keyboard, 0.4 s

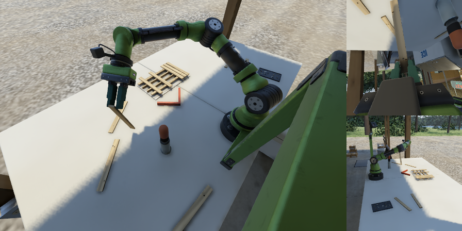R -194 313 276, -18 63 -75, 97 1 -22, 22. Camera 1297, 0 80 59, 100 0 0

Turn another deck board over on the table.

> a18 f16 w31 k13 e8 j5 x22
